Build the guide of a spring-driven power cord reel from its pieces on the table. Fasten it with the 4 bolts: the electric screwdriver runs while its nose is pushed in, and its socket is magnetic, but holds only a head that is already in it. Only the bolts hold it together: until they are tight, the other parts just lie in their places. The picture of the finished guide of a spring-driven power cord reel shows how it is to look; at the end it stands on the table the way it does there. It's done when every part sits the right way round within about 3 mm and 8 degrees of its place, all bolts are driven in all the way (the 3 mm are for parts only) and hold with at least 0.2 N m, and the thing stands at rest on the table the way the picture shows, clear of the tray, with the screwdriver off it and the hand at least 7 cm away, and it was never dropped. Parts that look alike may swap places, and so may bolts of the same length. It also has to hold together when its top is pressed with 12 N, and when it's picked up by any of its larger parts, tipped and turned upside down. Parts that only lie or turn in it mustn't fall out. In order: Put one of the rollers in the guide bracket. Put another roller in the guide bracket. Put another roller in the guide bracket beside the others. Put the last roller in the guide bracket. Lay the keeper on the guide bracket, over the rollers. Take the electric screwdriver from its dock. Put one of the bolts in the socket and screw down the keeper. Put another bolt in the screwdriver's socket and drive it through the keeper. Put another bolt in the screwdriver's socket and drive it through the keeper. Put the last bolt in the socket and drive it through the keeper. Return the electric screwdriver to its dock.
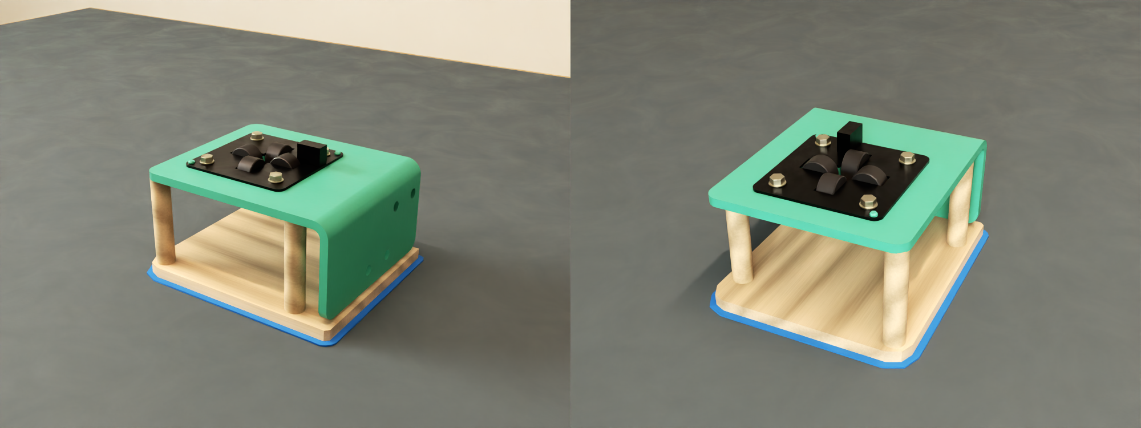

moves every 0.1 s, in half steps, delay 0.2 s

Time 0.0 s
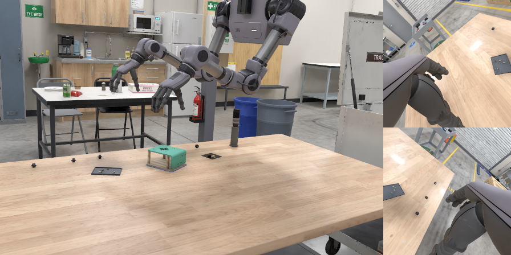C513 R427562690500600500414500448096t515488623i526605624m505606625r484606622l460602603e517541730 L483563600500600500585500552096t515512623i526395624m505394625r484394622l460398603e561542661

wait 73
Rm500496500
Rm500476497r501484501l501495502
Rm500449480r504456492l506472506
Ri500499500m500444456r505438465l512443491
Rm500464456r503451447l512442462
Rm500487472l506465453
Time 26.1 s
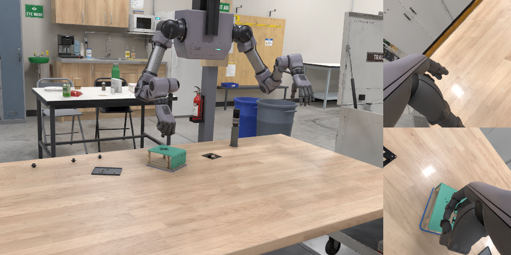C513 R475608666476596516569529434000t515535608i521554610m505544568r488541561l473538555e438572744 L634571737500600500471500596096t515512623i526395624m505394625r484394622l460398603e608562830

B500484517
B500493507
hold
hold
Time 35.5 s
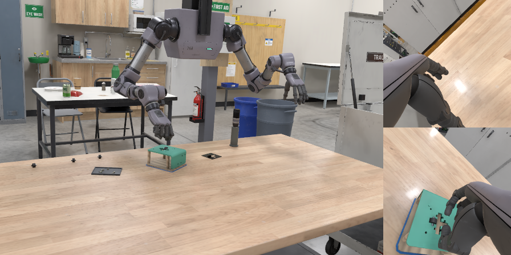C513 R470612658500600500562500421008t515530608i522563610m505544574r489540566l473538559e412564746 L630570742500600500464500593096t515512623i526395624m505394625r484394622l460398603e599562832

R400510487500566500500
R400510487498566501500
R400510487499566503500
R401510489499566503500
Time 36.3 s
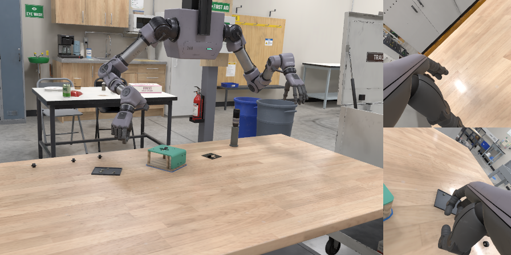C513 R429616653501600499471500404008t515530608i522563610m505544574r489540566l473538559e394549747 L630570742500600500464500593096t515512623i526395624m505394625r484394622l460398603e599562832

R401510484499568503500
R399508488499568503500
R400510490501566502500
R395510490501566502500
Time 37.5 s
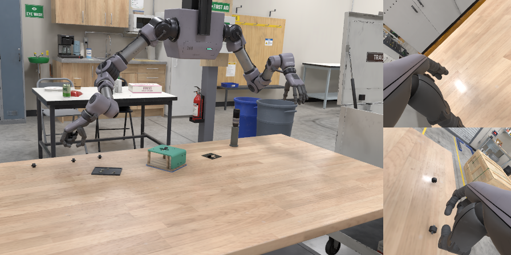C513 R380622646500600499401500484008t515530608i522563610m505544574r489540566l473538559e398547730 L630570742500600500464500593096t515512623i526395624m505394625r484394622l460398603e599562832

hold
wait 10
R500502500
R500516500500504500500
R498534501500506500500
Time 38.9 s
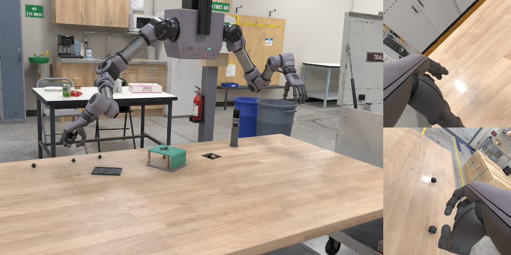C513 R380622647499600500401499484008t515530608i522563610m505544574r489540566l473538559e398547730 L630570742500600500464500593096t515512623i526395624m505394625r484394622l460398603e599562832

R499550503500506500500
R499554503500504500500
R498542501
R499528498
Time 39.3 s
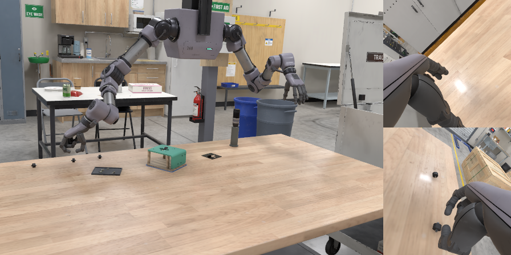C513 R379631647500600500401500488008t515530608i522563610m505544574r489540566l473538559e406554728 L630570742500600500464500593096t515512623i526395624m505394625r484394622l460398603e599562832

R499514498
R500508500
R500504500
hold
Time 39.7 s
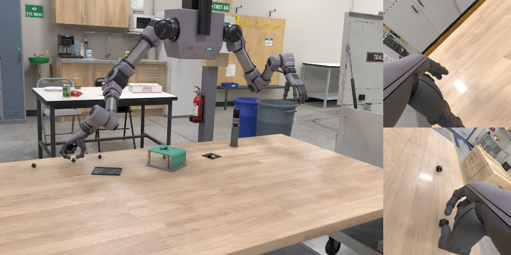C513 R379635647500600500401500488008t515530608i522563610m505544574r489540566l473538559e409556727 L630570742500600500464500593096t515512623i526395624m505394625r484394622l460398603e599562832

R500500500
Rt500502500i500499500
Rt500505500i499495500
Rt500505500
Rt500504500i499495500
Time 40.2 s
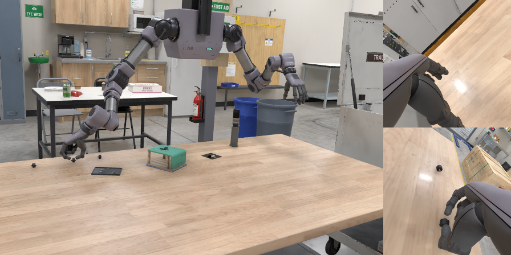C513 R379635647500600500401500488007t515531608i522563610m505544574r489540566l473538559e409556727 L630570742500600500464500593096t515512623i526395624m505394625r484394622l460398603e599562832

Ri499495500
Rt500502500i499495500
Rt500502500i499495500
Rt500500499i500499499
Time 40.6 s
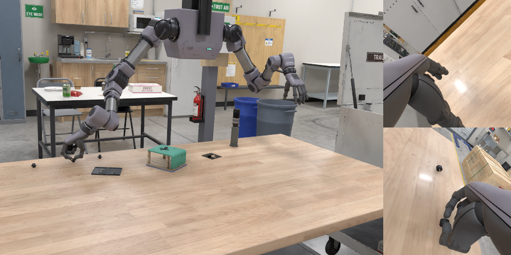C513 R379635647500600500401500488000t515535609i522556610m505544574r489540566l473538559e409556727 L630570742500600500464500593096t515512623i526395624m505394625r484394622l460398603e599562832

Rt501501498i500498498m500500498r500500498l500500498
Rt501504498i500497498m500500497r500500497
Rm500500497l500500497
Rm500500497r500500497
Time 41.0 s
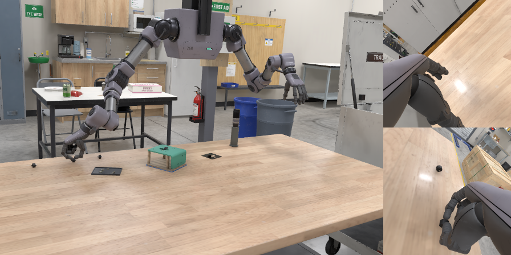C513 R379635647500600500401500488000t515535608i522554609m505544573r489540565l473538558e409556727 L630570742500600500464500593096t515512623i526395624m505394625r484394622l460398603e599562832

Rm500500497l500501498
Rr500501498
hold
hold
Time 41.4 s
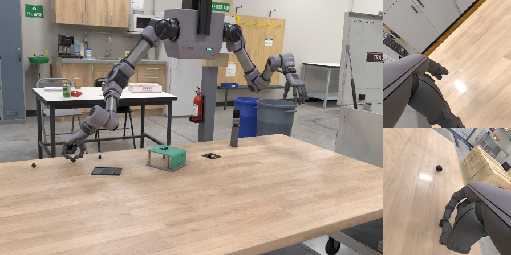C513 R379635647500600500401500488000t515535608i522555610m505544569r489541561l473538555e409556727 L630570742500600500464500593096t515512623i526395624m505394625r484394622l460398603e599562832

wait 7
Rt500503499
hold
hold
hold
hold
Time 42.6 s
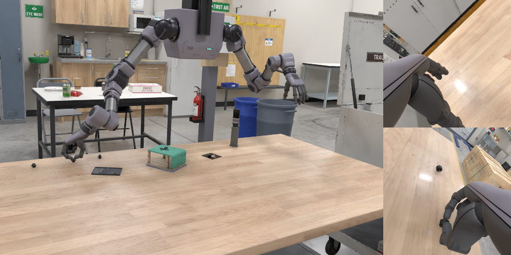C513 R379635647500600500401500488000t515535608i522554610m505544568r488541561l473539555e409556727 L630570742500600500464500593096t515512623i526395624m505394625r484394622l460398603e599562832

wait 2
R500498500
R502496499
R502490499
R503484501
R510474502500498500500
R522462504501494497500
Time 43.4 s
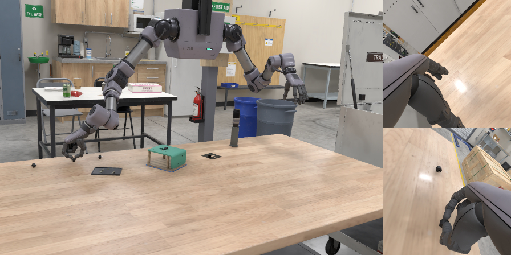C513 R379633647500600500401500488000t515535609i522554610m505544568r488541561l473539555e408555728 L630570742500600500464500593096t515512623i526395624m505394625r484394622l460398603e599562832

R545452508503490496500
R565448511503484494500
R585446511502480492500
R594446511504478491500
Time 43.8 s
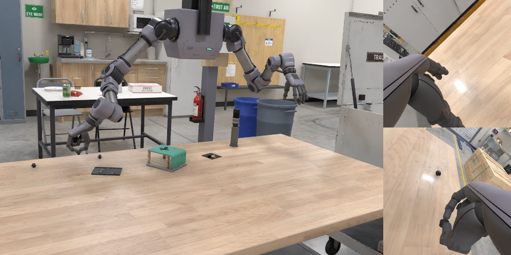C513 R388624648502600500402502481000t515535609i522554610m505544568r488541561l473539555e400551732 L630570742500600500464500593096t515512623i526395624m505394625r484394622l460398603e599562832

R598456509505478493500
R600466508505476493500
R602480509506476490500
R603488511506474490500
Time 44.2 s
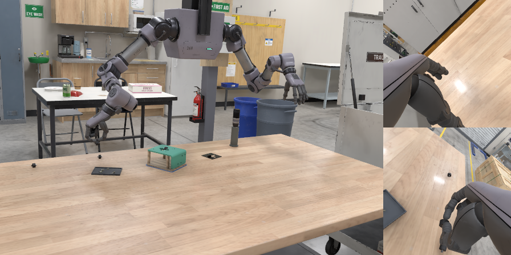C513 R409614651506600503407507465000t515535609i522554610m505544568r488541561l473539555e399551734 L630570742500600500464500593096t515512623i526395624m505394625r484394622l460398603e599562832

R606496512507474492500
R606500512505474493500
R609506513505474493500t501503499
R609510514507474492500
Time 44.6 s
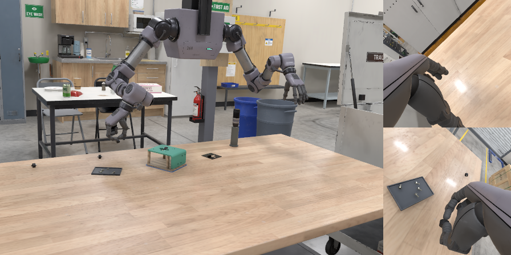C513 R431612653511599509415514449000t515535609i521554610m505544568r488541561l473539555e412562737 L630570742500600500464500593096t515512623i526395624m505394625r484394622l460398603e599562832

R609510513508474494500
R608508508508476494500
R604508508506478494500
R599506511506478494500
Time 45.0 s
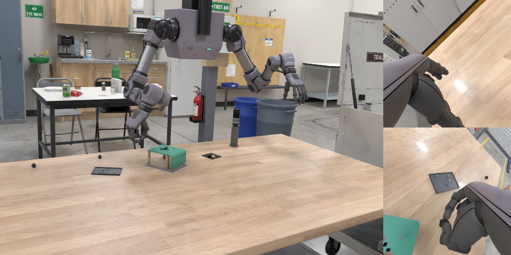C513 R455614656513598517427521435000t515535609i521554610m505544568r488541561l473539555e435573739 L630570742500600500464500593096t515512623i526395624m505394625r484394622l460398603e599562832

R575506513504482495500
R551504507504488498500
R527502504502494499500
hold
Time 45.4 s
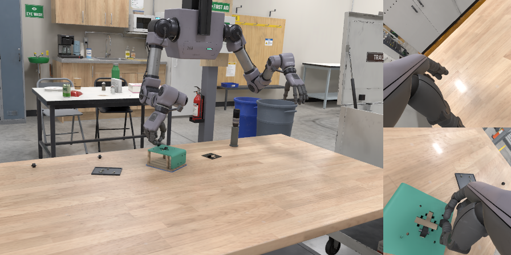C513 R471615658513597522437525427000t515535609i521554610m505544568r488541561l473539555e451576741 L630570742500600500464500593096t515512623i526395624m505394625r484394622l460398603e599562832

R500500500
hold
hold
hold
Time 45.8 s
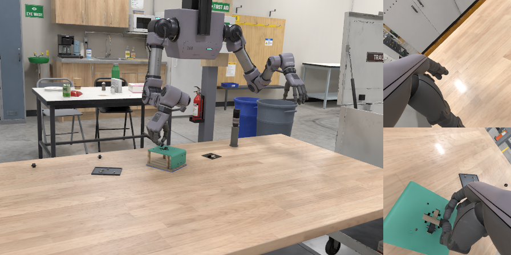C513 R473615658513597523438526426000t515535609i521554610m505544568r488541561l473539555e453576741 L630570742500600500464500593096t515512623i526395624m505394625r484394622l460398603e599562832

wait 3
R500502500
R500506500
R499508498500498500500
R499506498
R499506498
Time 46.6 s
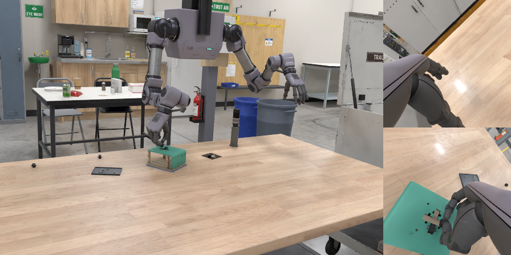C513 R473616658513596523438526426000t515535609i521554610m505544568r488541561l473539555e452576741 L630570742500600500464500593096t515512623i526395624m505394625r484394622l460398603e599562832

R499506498
R499504498498500501500
R499504498
R500504500493500504500
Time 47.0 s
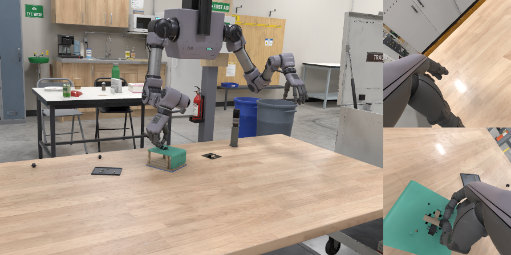C513 R472617658513597522438525426000t515535609i521554610m505544568r488541561l473539555e452576741 L630570742500600500464500593096t515512623i526395624m505394625r484394622l460398603e599562832

R501504502486500507500
R503504505481500510500i500496498
R504504507479500511500
R504504507477500512500
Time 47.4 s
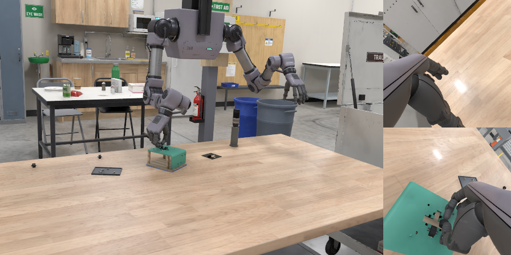C513 R472618658508599514437516424000t515535609i521554610m505544568r488541561l473539555e455577746 L630570742500600500464500593096t515512623i526395624m505394625r484394622l460398603e599562832

R504506507478500514500i500497498
R503506505483500511500
R501506502491500505500
R500506500
